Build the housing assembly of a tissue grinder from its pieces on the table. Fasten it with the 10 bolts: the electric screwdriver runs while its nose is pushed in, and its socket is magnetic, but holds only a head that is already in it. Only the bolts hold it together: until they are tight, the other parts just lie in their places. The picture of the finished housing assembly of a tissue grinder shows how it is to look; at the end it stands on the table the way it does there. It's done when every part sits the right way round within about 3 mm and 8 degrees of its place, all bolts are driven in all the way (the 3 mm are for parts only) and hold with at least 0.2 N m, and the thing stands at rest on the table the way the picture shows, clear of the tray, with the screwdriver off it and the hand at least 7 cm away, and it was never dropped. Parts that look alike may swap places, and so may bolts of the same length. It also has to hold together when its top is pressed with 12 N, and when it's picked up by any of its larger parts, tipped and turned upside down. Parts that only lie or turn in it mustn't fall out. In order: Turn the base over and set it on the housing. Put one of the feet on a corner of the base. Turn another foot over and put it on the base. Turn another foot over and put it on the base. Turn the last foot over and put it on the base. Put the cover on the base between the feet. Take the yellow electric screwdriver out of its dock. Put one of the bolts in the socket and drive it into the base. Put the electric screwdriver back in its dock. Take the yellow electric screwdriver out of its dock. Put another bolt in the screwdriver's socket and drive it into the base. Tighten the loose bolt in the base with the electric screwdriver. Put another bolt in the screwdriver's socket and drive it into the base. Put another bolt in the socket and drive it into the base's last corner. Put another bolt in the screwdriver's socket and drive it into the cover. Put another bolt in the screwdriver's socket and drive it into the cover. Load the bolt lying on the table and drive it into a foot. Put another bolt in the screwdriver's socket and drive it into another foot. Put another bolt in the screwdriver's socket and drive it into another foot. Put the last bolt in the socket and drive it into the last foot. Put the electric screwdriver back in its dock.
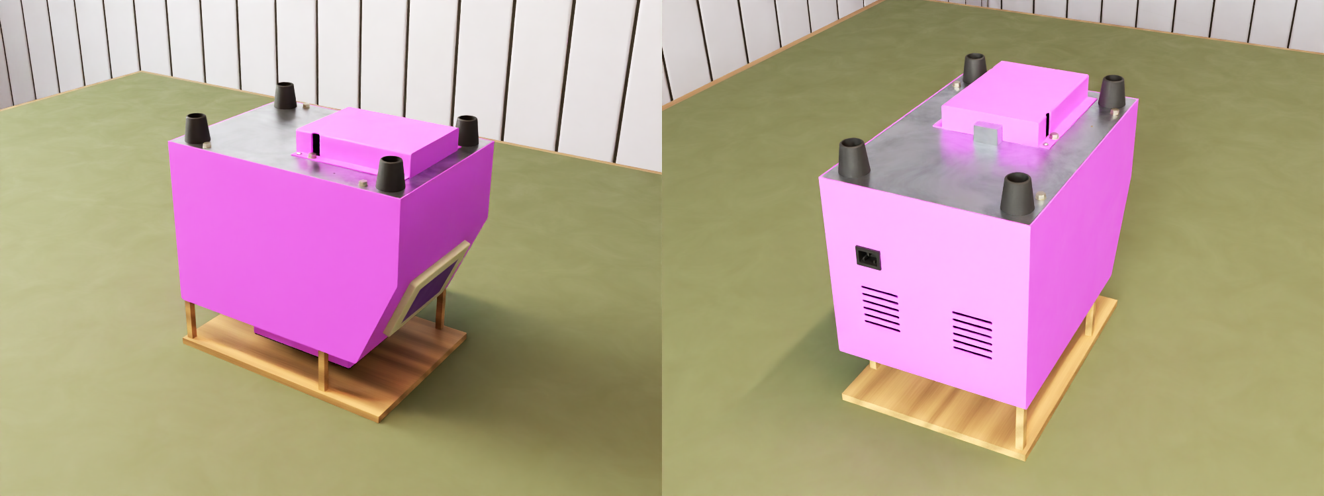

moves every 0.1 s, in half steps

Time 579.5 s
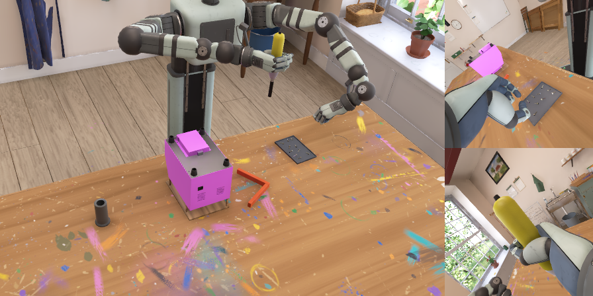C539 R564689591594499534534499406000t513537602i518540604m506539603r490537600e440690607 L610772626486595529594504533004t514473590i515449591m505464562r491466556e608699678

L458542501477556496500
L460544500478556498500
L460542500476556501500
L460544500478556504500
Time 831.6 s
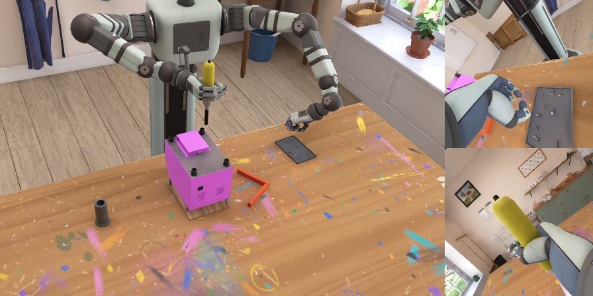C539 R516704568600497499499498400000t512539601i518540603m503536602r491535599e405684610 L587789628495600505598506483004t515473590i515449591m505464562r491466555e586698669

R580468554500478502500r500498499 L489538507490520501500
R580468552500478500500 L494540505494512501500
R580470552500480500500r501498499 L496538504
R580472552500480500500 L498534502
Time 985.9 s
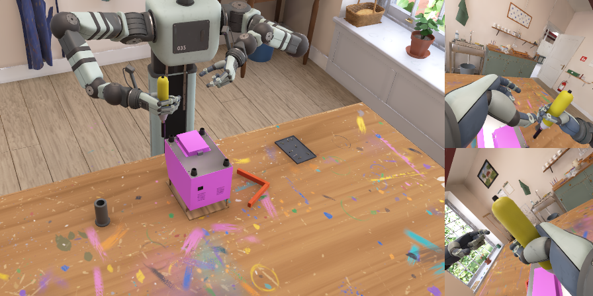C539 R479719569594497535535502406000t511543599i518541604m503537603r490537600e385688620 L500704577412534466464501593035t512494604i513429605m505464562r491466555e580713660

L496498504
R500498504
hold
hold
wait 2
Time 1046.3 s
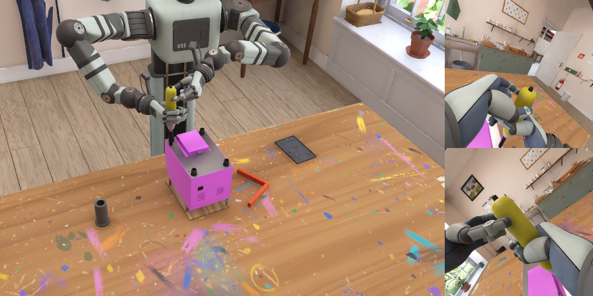C539 R486729569600497508508499400000t511544599i518542605m503537603r491536600e391691613 L475715568412534467465500594016t513480604i512441605m505462553r491463547e563717648

R500506502
L500502502i506535483
hold
R498504502
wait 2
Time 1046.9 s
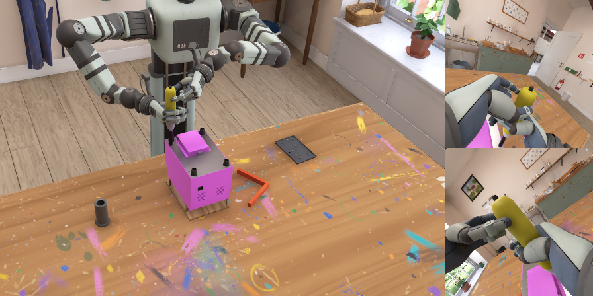C539 R485729569600497508508499400000t511544599i518542605m503537603r491536600e391692613 L475716568412534467465500594016t513480604i514441605m505462553r491463547e563718648

hold
hold
hold
hold
Lt505464483
hold
hold
L502500502
Lt504464484
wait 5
R500502502 L502498502
R500500502 L502496502
R500496502 L500494502t503467487i504532486
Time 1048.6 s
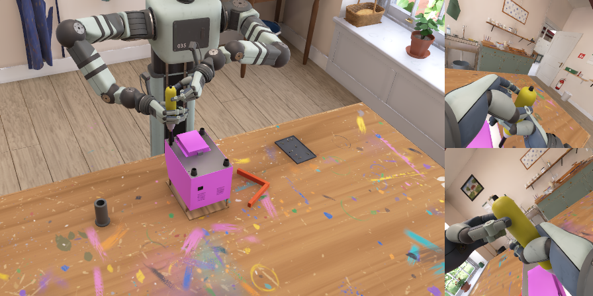C539 R485729569600497509508499400000t511544599i518542605m503537603r491536600e391691613 L475715568412534467465500594016t513480604i514441605m505462553r491463547e563717648

L500494502t501484496i501516496
R500498502 L500494502t500501500i500500501
R500498504 Li500499500
R500498504 L502496504
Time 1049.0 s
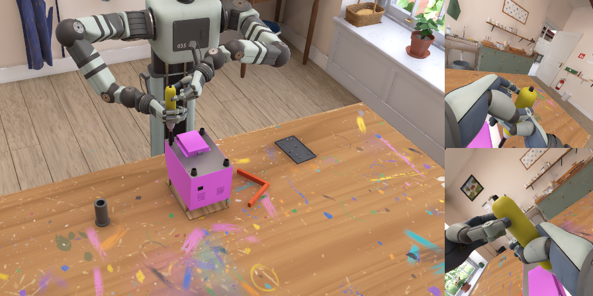C539 R485728568600497508508499400000t511544599i518542605m503537603r491536599e391691613 L475715568412534467465500594019t513483604i513439606m505462553r491463547e563717647

Lt501500500i500500499
Lt500501500i500499500
L509494505t500505500i500494500m500500501r500501501
L517490508t500510499i500490500m500501505r500501504
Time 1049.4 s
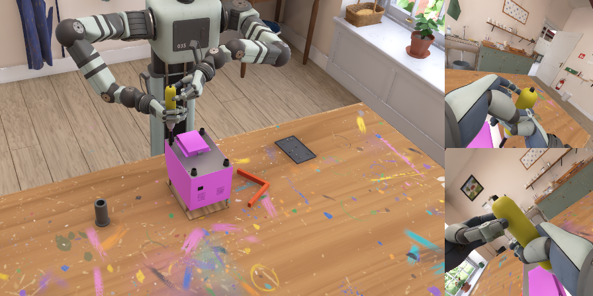C539 R485728569600497508508499400000t511544599i518542605m503537603r491536600e391691614 L476714569412534467465500594024t513486604i513435605m505463553r491464547e563716648

Ri498480489 L536484514t500510500i500489500m500500505r500501504
L553478522i499494500m500500505r500501505e537500522
L563474527t499502500i499499500m500500505r500501504
L569474529r500501504
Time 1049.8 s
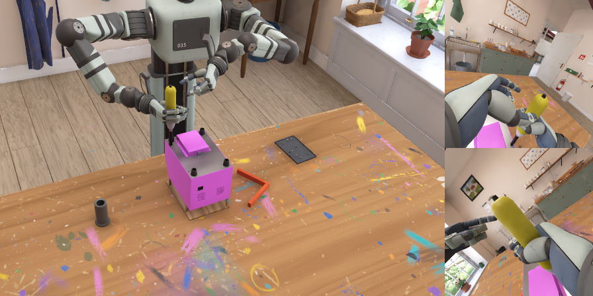C539 R485728569600497508508499400000t511544599i518541604m503537603r491536600e391691613 L488710573412534467465500594035t513493604i512427605m505463560r491466553e571716652

L561476526
L547480521i500501500m500500501
L528488513
L511494507
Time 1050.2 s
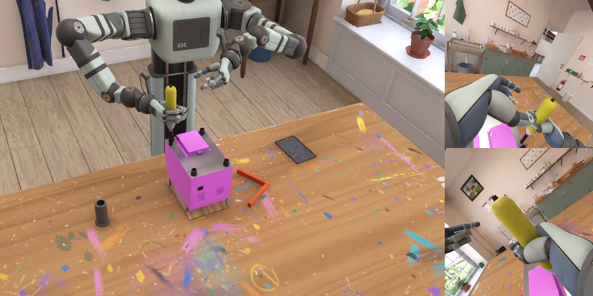C539 R485728569600497508508499400000t511544599i518541604m503537603r491536600e391691613 L496706576412534467465500594035t512493604i512428605m505463562r491466555e578713658

hold
hold
hold
hold
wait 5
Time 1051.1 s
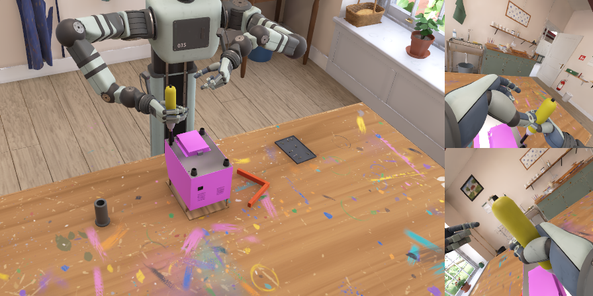C539 R485728569600497508508499400000t511544599i518541604m503537603r491536600e391691613 L496706576412534467465500594035t512493604i512428605m505463562r491466555e578713658

hold
hold
hold
Ri498481490
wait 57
Li500499500
Lt500504501i500495501
Lt500510501i500489500
